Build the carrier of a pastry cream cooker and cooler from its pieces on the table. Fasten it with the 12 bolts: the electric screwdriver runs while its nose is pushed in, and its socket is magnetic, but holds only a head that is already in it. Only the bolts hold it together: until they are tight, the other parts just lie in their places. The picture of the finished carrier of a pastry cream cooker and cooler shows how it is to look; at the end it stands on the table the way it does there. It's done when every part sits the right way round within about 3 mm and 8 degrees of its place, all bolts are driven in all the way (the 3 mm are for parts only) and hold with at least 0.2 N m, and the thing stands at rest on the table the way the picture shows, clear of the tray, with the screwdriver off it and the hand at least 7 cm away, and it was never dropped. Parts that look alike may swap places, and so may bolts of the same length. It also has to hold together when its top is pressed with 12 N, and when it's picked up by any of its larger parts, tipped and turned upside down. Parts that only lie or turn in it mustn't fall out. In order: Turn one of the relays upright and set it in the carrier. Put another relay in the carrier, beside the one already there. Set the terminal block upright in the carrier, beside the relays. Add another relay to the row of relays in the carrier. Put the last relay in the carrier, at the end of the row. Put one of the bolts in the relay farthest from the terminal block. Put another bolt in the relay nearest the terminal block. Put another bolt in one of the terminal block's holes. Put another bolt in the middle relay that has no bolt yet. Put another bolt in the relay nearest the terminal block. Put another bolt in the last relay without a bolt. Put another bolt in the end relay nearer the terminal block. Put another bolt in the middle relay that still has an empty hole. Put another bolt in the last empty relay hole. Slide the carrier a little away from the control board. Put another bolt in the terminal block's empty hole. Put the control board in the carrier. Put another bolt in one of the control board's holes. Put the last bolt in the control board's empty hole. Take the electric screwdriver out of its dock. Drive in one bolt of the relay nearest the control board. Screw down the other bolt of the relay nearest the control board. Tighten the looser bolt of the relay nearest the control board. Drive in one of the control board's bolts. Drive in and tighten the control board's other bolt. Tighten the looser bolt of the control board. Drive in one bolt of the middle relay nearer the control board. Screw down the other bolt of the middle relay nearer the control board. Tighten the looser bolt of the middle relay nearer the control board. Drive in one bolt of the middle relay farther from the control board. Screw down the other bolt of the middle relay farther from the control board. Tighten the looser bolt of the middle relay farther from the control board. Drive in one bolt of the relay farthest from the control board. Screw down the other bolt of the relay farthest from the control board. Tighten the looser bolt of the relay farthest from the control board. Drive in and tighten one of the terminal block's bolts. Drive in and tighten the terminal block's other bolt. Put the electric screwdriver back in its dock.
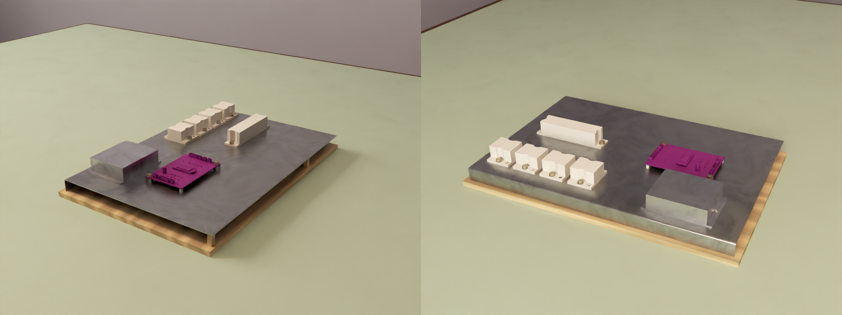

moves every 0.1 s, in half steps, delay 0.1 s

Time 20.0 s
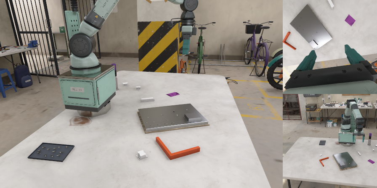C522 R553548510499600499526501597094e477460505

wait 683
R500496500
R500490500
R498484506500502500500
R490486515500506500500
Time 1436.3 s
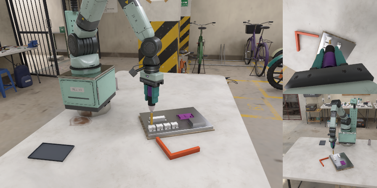C522 R504588444499600499432500574033e462461462

R507498481500480500500
R507498483500484500500
R504498489500488500500
R503498493500492500500
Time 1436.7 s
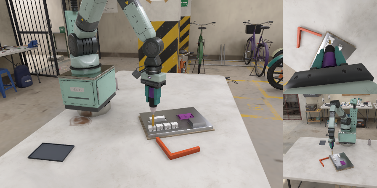C522 R506588440499600499423500563033e461463458

hold
hold
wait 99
R498500495
R495502490
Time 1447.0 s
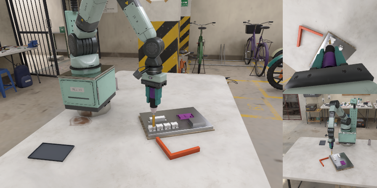C522 R506588440499600499420500561033e461463458

R494504489
R496504494
R499506497
R502506501
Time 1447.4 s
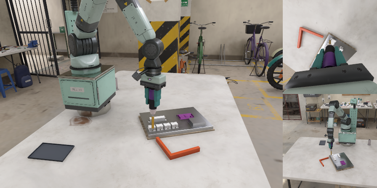C522 R505589438499600499420500560033e461464456

R501504503
R499502502
R499502502
R499504502
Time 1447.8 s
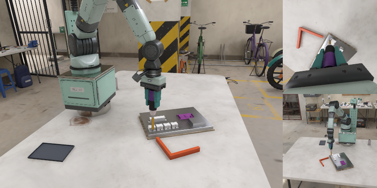C522 R505590438499600499420500561033e462465456

R500506500
R500506500
R500506500
R500504500
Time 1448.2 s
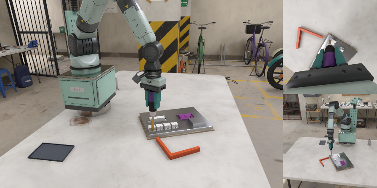C522 R505591438499600499420500561033e463465456

R500504500
R500504500
R500506500
R500506500
